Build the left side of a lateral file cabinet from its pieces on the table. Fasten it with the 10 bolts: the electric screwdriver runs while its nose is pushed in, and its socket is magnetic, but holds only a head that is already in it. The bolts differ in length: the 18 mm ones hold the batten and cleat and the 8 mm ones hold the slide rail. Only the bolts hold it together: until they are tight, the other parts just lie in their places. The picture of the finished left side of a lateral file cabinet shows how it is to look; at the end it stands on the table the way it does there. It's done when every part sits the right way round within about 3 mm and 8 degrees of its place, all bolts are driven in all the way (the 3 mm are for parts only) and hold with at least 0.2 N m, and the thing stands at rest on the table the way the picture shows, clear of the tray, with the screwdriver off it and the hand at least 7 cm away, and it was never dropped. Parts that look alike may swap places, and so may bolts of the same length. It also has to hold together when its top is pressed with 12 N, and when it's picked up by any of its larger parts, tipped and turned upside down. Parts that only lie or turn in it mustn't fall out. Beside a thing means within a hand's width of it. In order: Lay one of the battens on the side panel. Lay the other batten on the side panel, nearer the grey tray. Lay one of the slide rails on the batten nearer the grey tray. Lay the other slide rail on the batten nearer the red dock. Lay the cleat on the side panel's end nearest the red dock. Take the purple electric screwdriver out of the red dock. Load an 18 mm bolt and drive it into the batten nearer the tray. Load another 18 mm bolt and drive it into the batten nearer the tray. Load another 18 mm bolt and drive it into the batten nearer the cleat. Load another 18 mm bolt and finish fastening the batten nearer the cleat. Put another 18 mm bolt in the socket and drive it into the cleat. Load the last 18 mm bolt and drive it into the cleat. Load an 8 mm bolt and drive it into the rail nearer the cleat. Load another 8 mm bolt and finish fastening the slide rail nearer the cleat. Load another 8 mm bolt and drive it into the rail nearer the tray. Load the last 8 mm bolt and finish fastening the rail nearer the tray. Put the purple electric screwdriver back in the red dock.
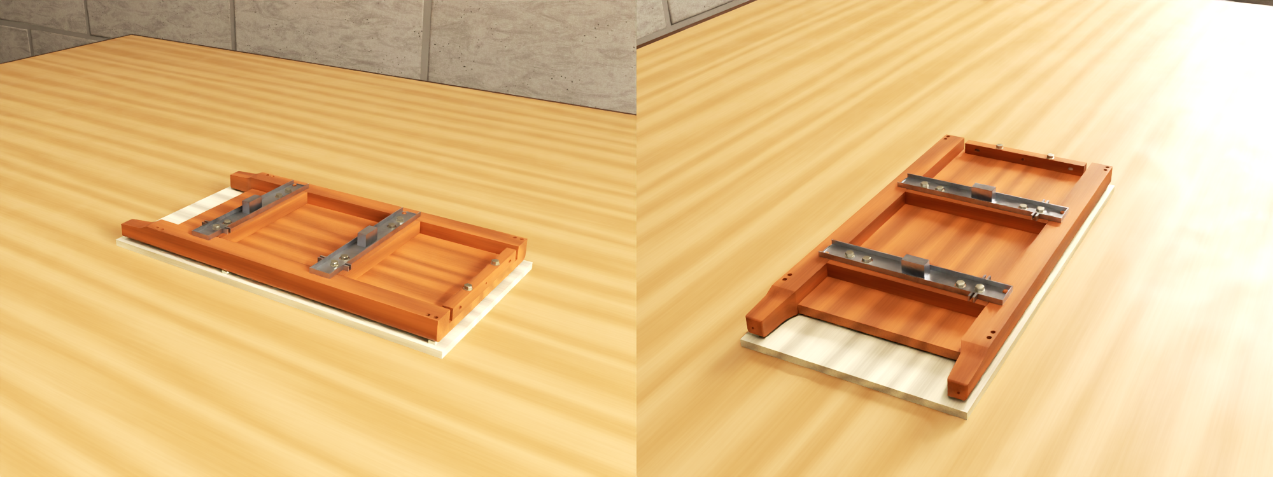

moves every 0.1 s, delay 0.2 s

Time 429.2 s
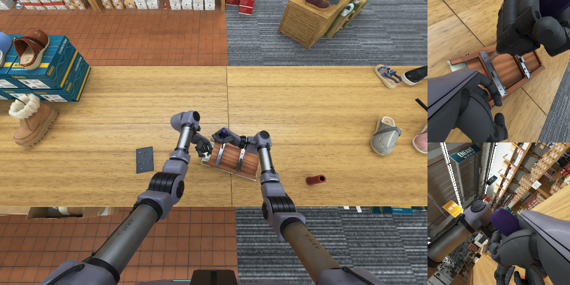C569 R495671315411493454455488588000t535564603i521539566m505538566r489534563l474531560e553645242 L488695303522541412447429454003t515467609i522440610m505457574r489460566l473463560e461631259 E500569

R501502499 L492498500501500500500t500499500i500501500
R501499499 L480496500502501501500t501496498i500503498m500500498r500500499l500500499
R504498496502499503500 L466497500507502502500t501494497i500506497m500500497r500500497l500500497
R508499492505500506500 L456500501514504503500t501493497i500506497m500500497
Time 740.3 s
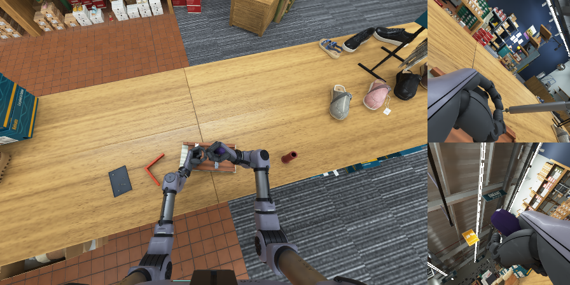C569 R494645286417481447461452579000t535564603i521539566m505538566r489534562l474531559e551652214 L493695308593513533535490407000t516460608i521449610m505456567r488459559l473461554e456652196 E500569

Ri499506493m502509491r501508492l500509488
Ri499506493m502509491r501508492l500509488
Ri499506493m502509491r501508491l500509488
Ri499506493m502509491r501508491l500509488
Ri499506493m502509491r501508491l500509488
Ri499506493m502509491r501508492l500509488
Ri499506493m502509491r501508492l500509488
Ri499506493m502509491r501508492l500509488
Ri499506493m502509491r501508491l500509488
Ri499506493m502509491r501508491l500509488
Ri499506493m502509491r501508491l500509488
Ri499506493m502509491r501508492l500509487
Ri499506493m502509491r501508492l500509487
Ri499506493m502509491r501508492l500509488
Ri499506493m502509491r501508492l500509488
Ri499506493m502509491r501508492l500509488
Ri499506493m502509491r501508492l500509488
Ri499506493m502509491r501508492l500509488
Ri499506493m502509491r501508492l500509488
Ri499506493m502509491r501508492l500509488
Ri499506493m502509491r501508492l500509488
Ri499506493m502509491r501508492l500509488
Ri499506493m502509491r501508492l500509488
Ri499506493m502509491r501508492l500509488
Ri499506493m502509491r501508492l500509488 L501499500
Ri499506493m502509491r501508492l500509488 L501498499
Ri499506493m502509491r501508492l500509488 L501498499
Ri499506493m502509491r501508492l500509488 L500498499
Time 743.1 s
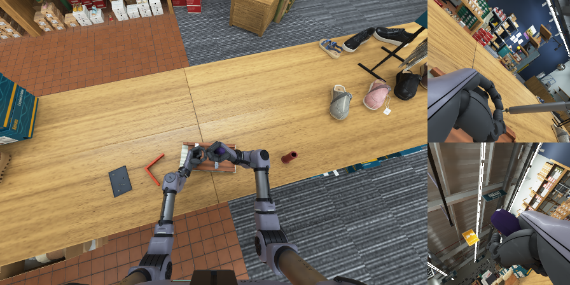C569 R494645286417481447461452579000t535564603i521539566m505538566r489534562l474531559e551652214 L494695308593513533535490407000t516460608i521449610m505456567r488459559l473461554e456652196 E500569

Ri499506493m502509491r501508492l500509488 L500498500
Ri499506493m502509491r501508492l500509488 L501499500
Ri499506493m502509492r501508492l500509488 L501499500
Ri499506493m502509492r501508492l500509488
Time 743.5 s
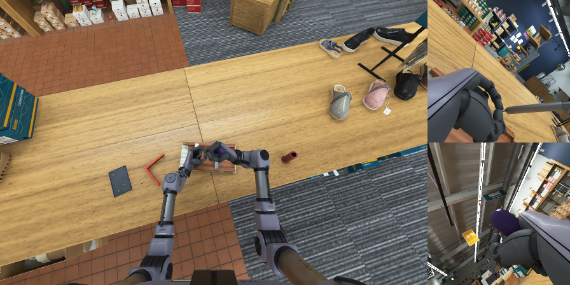C569 R494645286417481447461452579000t535564603i521539566m505538566r489534562l474531559e551652214 L494694308593513533535490407000t516460608i521449610m505456567r488459559l473461554e457652195 E500569

Ri499506493m502509492r501508492l500509488
Ri499506493m502509491r501508492l500509488
Ri499506493m502509491r501508492l500509488 L500500500
Ri499506493m502509491r501508492l500509488
